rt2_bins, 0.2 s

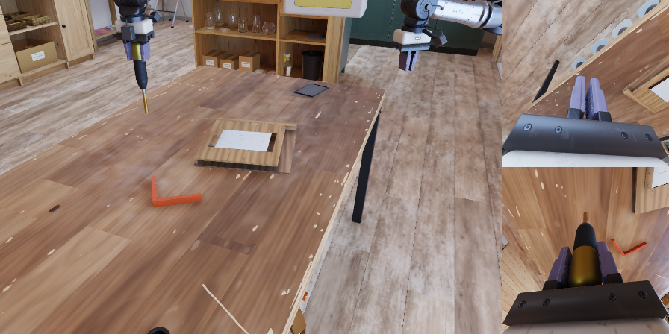R 635 -453 318, -1 0 -100, -6 100 0, 36. L 389 317 290, 1 0 -100, 56 -83 0, 7. Base. Camera 1681 249 650, -82 -27 -51, -31 95 0

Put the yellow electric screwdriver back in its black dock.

0 128 128 128 128 128 128 254 128 128 128 128 128 128 232 158 125 138
